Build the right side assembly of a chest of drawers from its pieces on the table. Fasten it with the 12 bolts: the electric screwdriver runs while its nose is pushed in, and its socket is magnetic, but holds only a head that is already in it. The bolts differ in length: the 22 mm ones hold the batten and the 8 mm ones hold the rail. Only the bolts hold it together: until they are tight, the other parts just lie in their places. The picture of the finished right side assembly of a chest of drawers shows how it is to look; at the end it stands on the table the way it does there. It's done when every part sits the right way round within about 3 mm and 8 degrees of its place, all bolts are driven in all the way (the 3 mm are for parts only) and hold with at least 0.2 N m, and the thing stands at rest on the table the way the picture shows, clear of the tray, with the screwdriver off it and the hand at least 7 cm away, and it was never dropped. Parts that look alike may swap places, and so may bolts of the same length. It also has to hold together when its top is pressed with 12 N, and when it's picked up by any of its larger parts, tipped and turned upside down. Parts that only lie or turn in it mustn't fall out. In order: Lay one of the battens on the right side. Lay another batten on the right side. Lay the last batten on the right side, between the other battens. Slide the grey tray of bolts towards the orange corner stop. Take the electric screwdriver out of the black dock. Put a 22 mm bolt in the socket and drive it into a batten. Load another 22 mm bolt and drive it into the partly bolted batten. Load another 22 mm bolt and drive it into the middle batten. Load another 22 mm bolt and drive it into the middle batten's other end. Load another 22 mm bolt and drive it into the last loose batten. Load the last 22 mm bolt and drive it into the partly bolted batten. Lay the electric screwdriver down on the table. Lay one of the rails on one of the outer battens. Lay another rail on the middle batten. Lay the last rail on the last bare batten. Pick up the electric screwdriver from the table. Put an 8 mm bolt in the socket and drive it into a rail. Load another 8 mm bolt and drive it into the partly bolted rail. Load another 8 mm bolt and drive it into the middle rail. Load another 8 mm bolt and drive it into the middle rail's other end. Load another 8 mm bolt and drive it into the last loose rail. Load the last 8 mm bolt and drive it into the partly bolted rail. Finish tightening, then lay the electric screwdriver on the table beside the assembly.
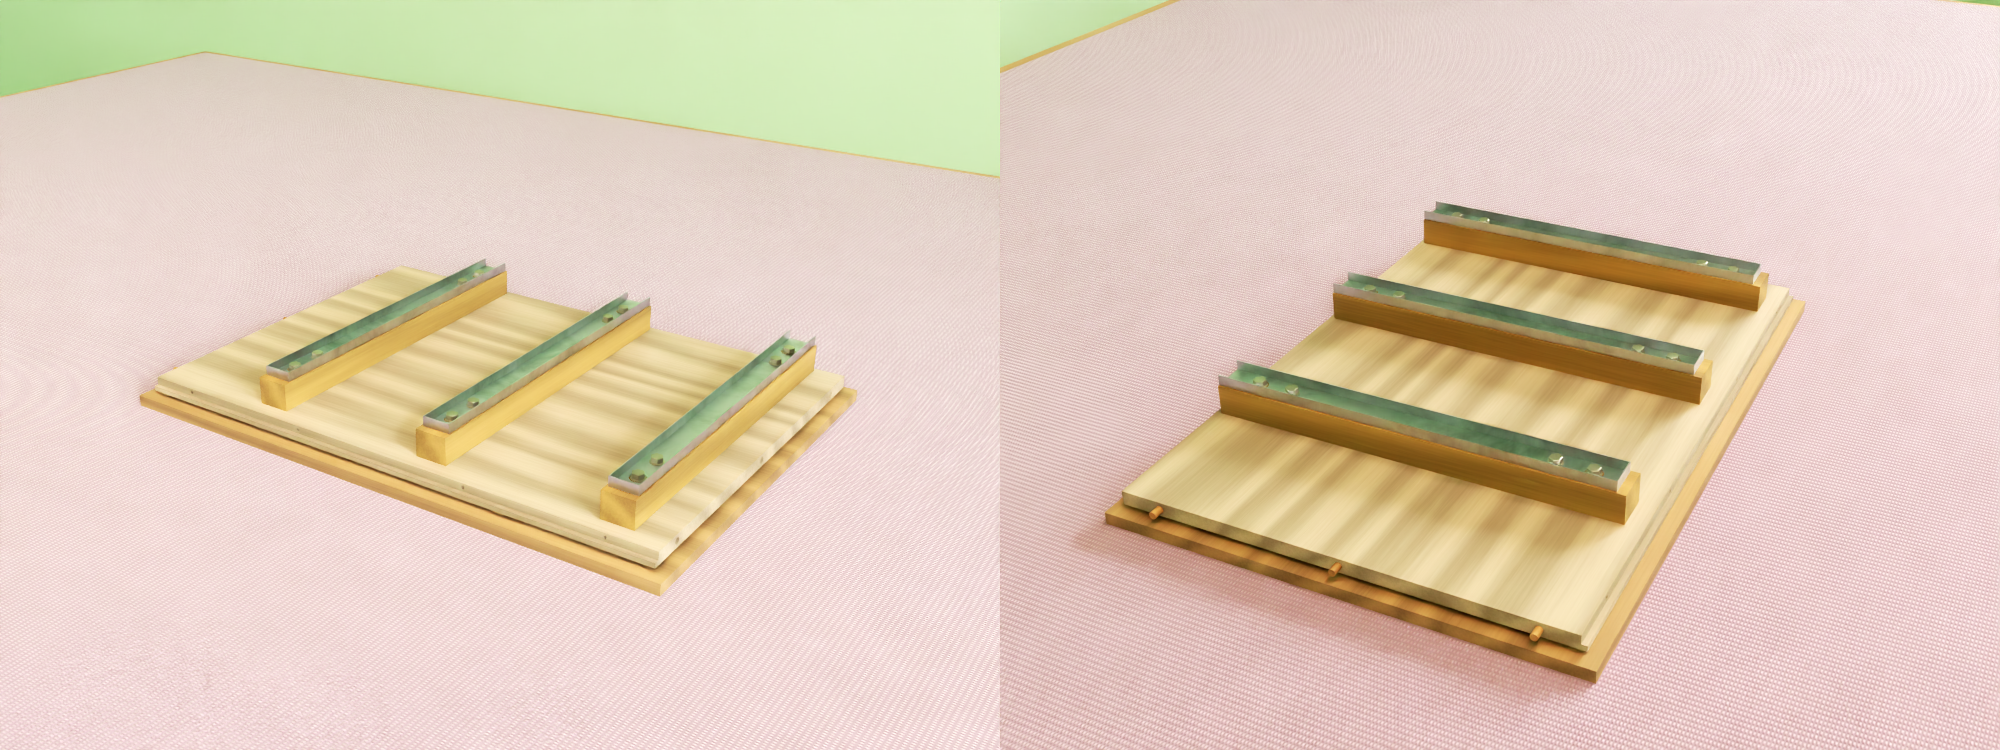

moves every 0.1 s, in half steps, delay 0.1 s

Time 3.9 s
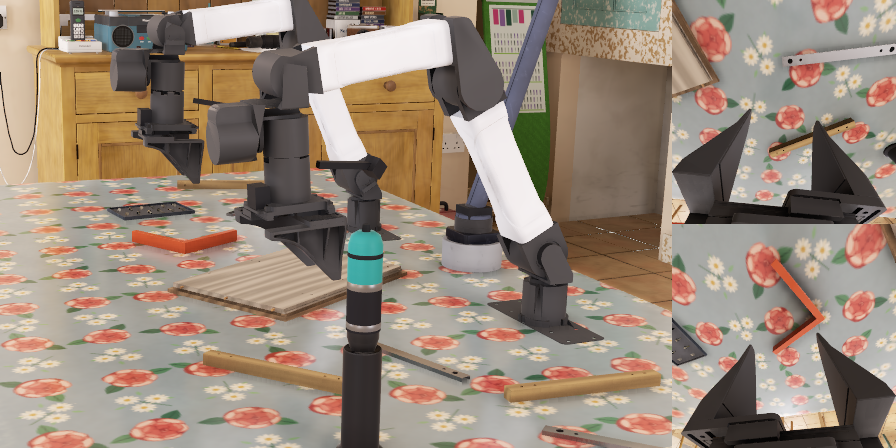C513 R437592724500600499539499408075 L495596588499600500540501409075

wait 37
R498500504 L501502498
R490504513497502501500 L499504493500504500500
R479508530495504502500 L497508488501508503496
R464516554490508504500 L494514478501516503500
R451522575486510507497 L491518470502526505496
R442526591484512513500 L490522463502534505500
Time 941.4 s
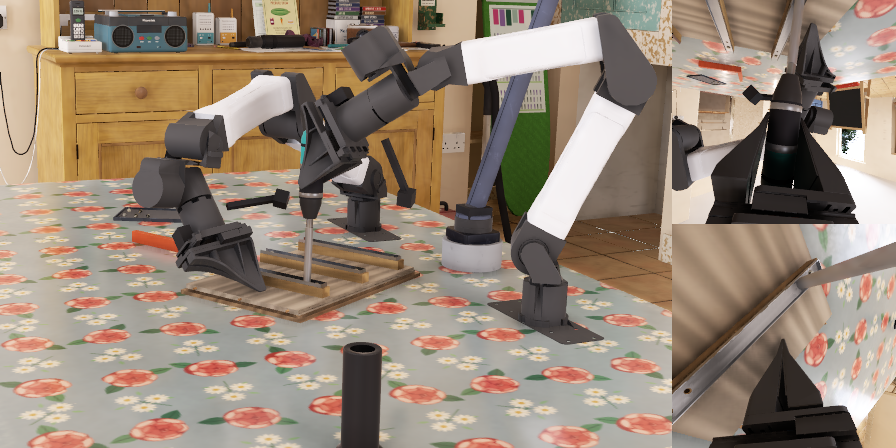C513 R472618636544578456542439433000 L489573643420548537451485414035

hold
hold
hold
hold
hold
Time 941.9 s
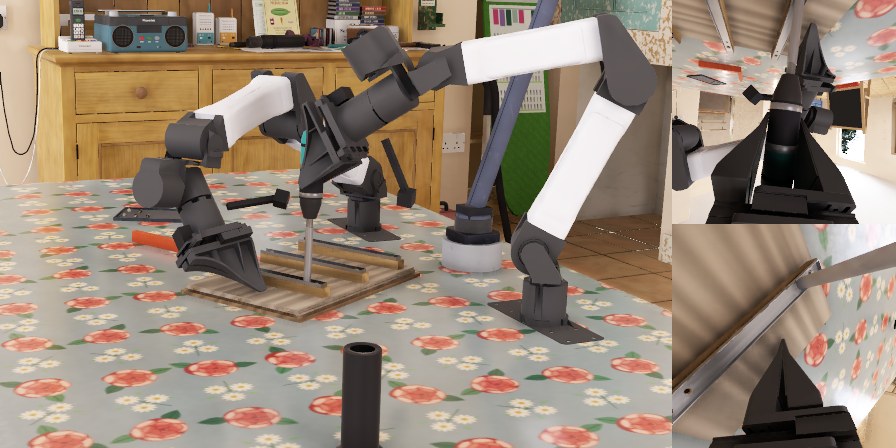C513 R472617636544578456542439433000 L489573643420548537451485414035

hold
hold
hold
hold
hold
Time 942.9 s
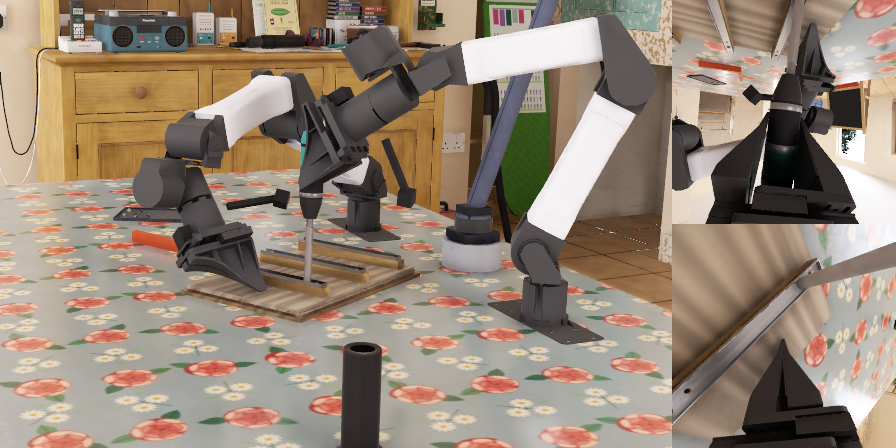C513 R472617636544578456542439433000 L489573643420548537451485414035

hold
hold
hold
hold
hold
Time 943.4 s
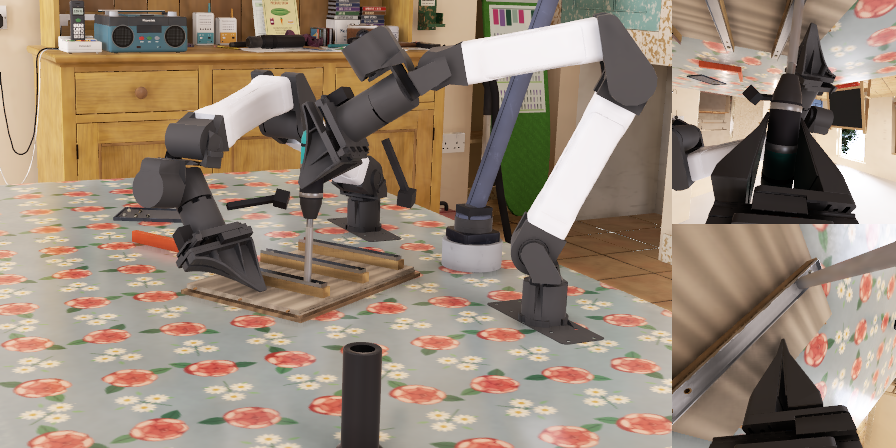C513 R472617636544578456542439433000 L489573643420548537451485414035

hold
hold
hold
hold
hold
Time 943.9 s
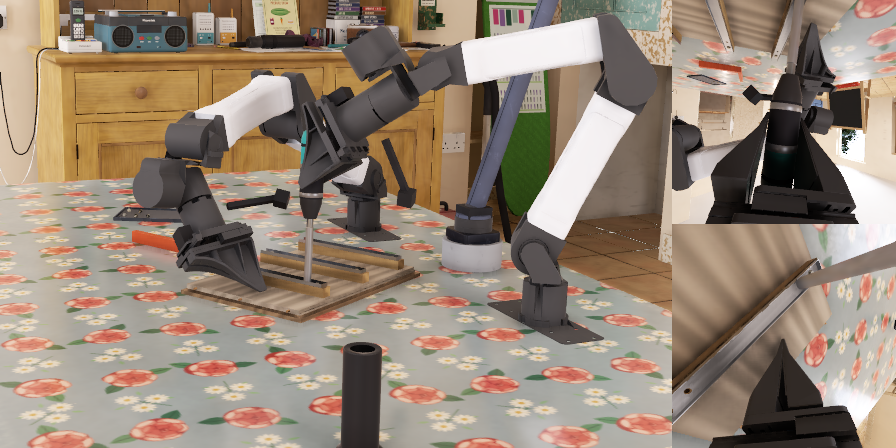C513 R472617636544578456542439433000 L489573643420548537451485414035

hold
hold
hold
hold
hold
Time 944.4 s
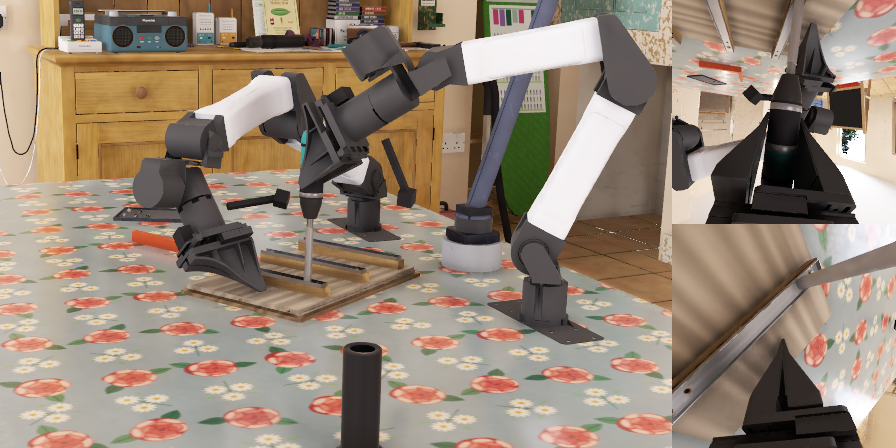C513 R472617636544578456542439433000 L489573643420548537451485414035

hold
hold
hold
hold
hold
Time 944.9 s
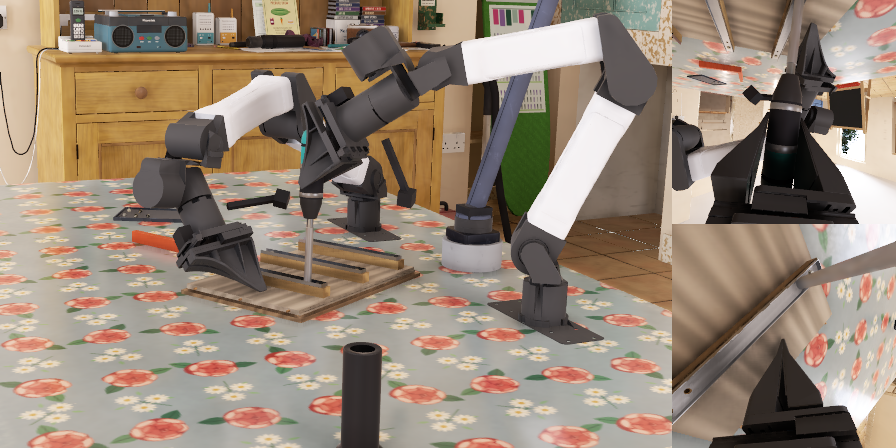C513 R472617636544578456542439433000 L489573643420548537451485414035

hold
hold
hold
hold
hold
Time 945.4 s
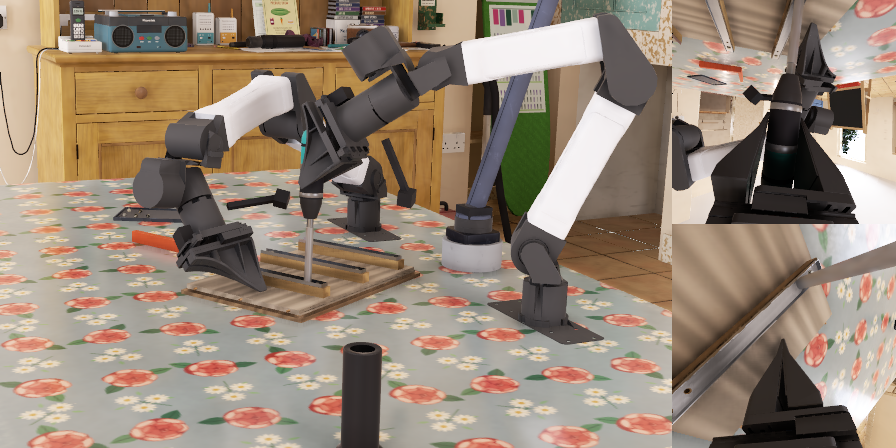C513 R472617636544578456542439433000 L489573643421548537451485414035

hold
hold
hold
hold
hold
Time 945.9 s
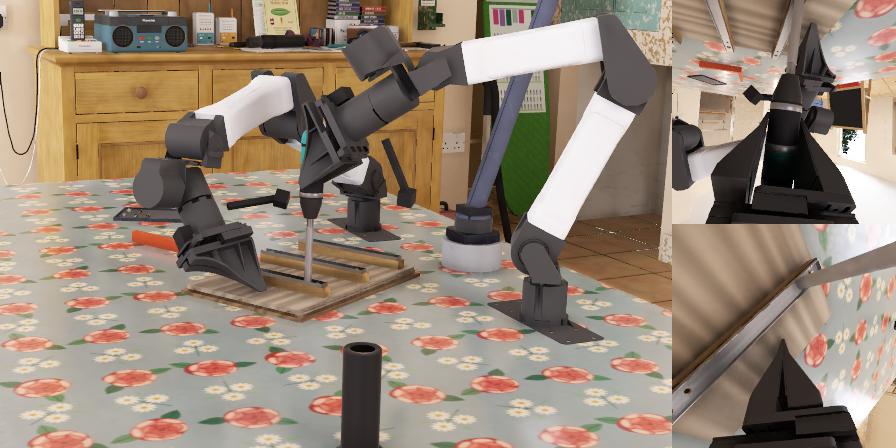C513 R472617636544578456542439433000 L489573643421548537451485414035

hold
hold
hold
hold
hold
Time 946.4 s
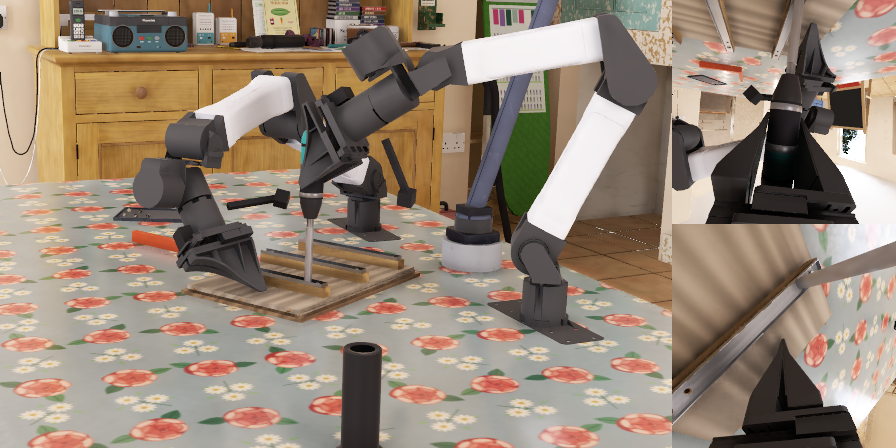C513 R472617636544578456542439433000 L489573643421548537451485414035

hold
hold
hold
R386608532
R383606529526502572500 L496448561498546530500
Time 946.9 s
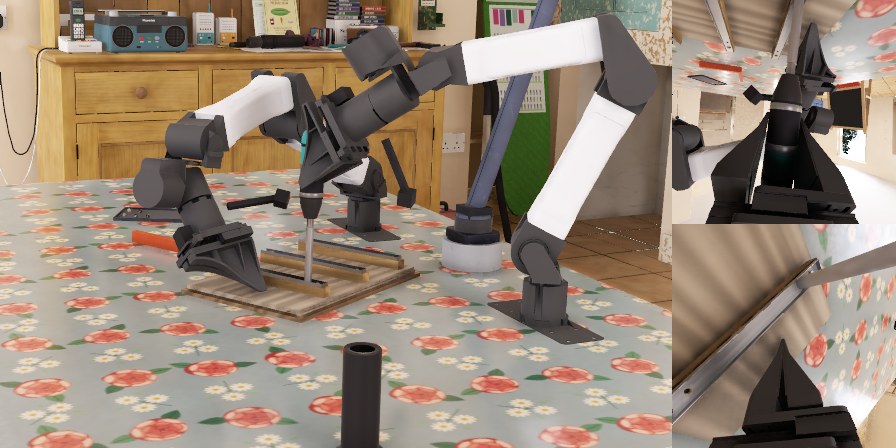C513 R472617636544578456542439433000 L489573643421548537451485414035

R381604523525502574500 L499450565499548528500
R378604522523502575500 L504452567499550528500
R377604519 L505456570500550526500
R376604517520504576500 L511458572502552525500
R372602515519504578500 L514460575503554523500
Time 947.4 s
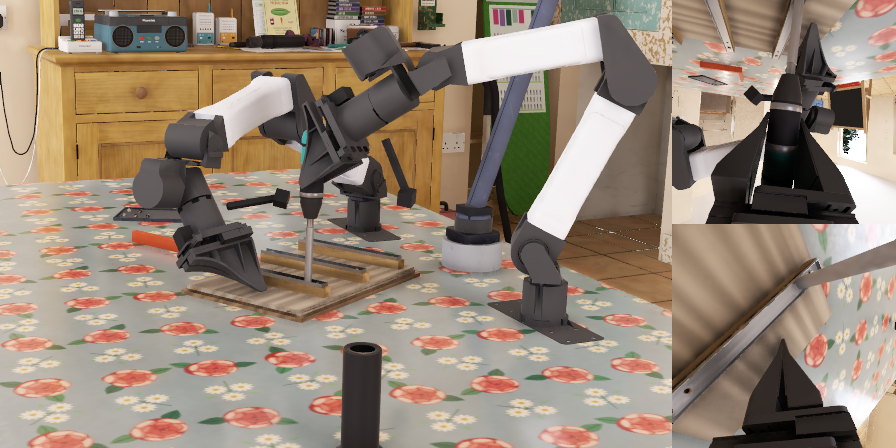C513 R472617636544578456542439433000 L489573644421548538450485415035

R371602512 L515464576505554519500
R368602509517504579500 L515466572511546515500
R367600506516504581500 L517468572514544513500
R366600504 L517470568520536509500
R365600501513506582500 L519472569524534506500
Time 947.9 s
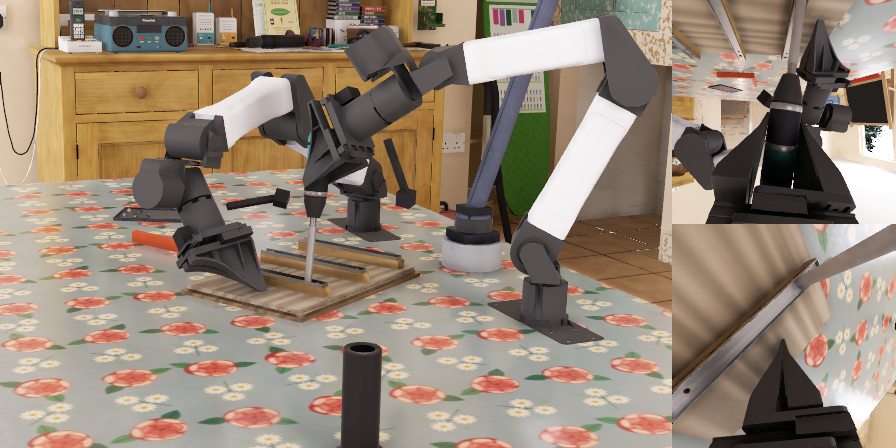C513 R472617636544578456541439432000 L491573647424549543441478422035

R364598499 L522474570524536504500
R363598496510506583500 L524476571525536502500
R361598495 L526478572529536499500
L529482575529536497500
L531482576530536495500
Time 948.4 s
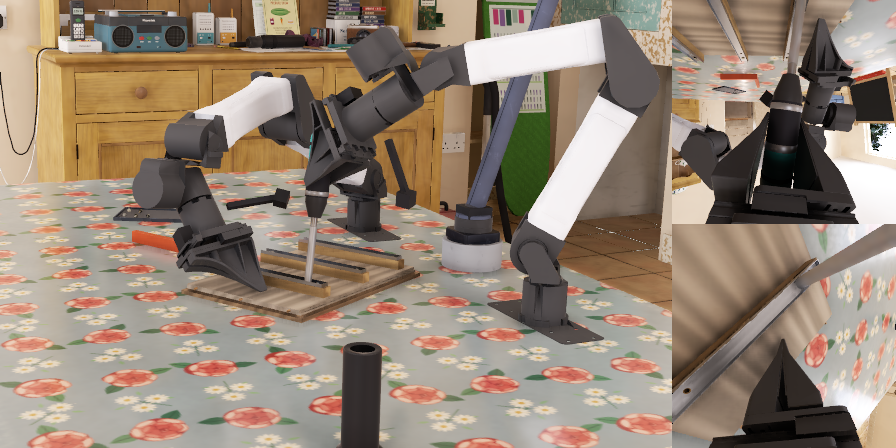C513 R472617636544578456542439433000 L492573647425549545440476424035

R361598495 L531484576
hold
hold
hold
hold
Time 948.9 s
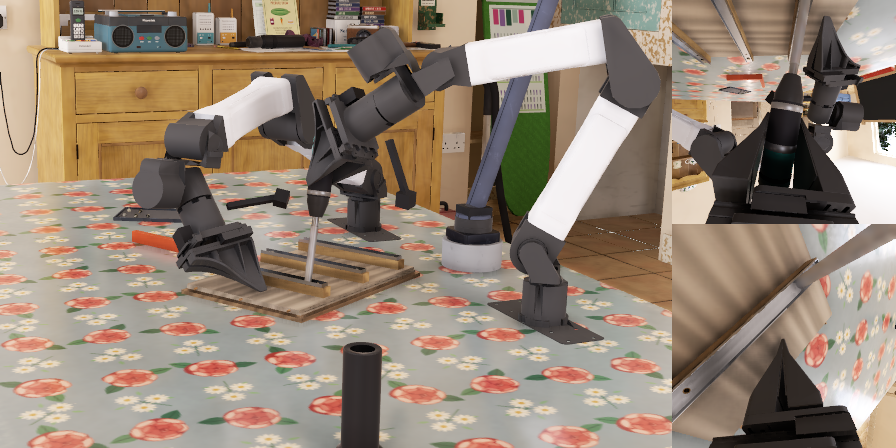C513 R472617636544578456542439432000 L493574649426549547437475427035

hold
hold
hold
hold
hold
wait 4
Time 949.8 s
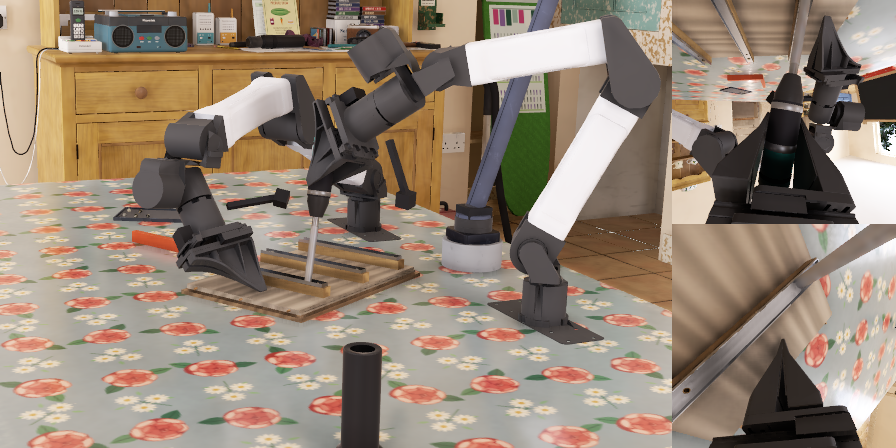C513 R472617636544579456542439432000 L493574649427549548436475427035

hold
hold
hold
hold
hold
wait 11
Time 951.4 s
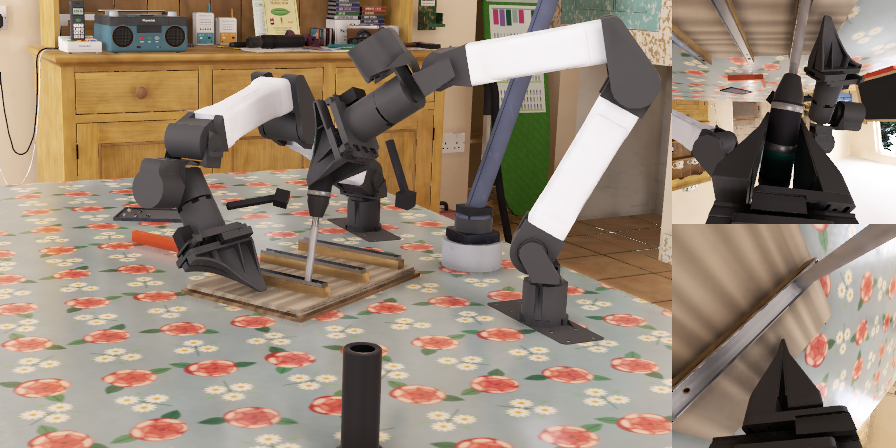C513 R472617636544579457542439432000 L493574649427549548436475427035

hold
hold
hold
hold
hold
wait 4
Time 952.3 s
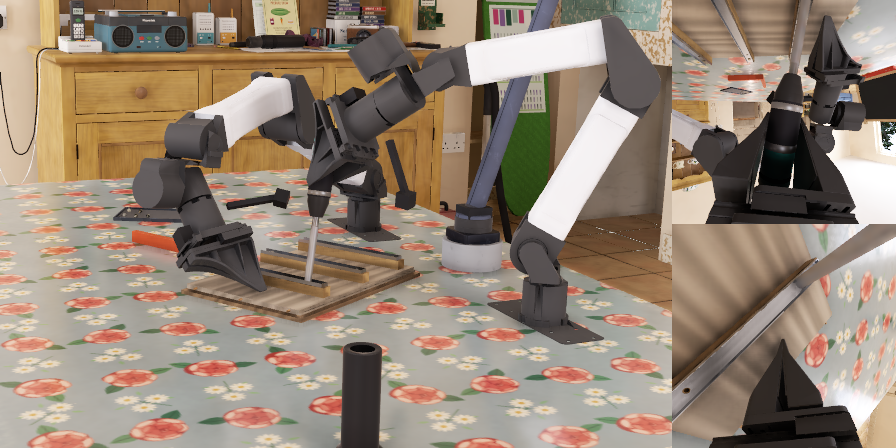C513 R472617636544579457542439432000 L493574649427549548436475427035

hold
hold
hold
hold
hold
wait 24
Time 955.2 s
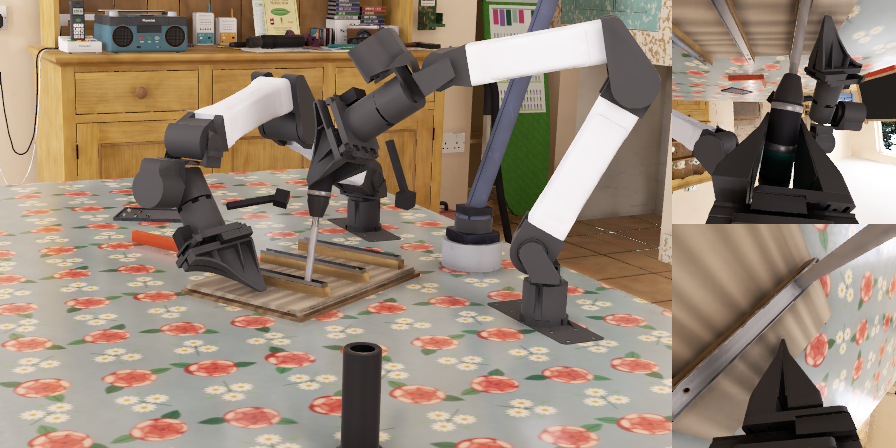C513 R472617636544579457542439432000 L493574649427549548436475428035

hold
R370596499510506578500 L520480556531522494500
R386592508513504571500 L510480543524516499500
R403588518517502562500 L499480528516510504500
R420584525521500552500 L492478514509504508500
R432578532522498544500 L487476505506500511500
R441576536524498541500 L487474505505500513500
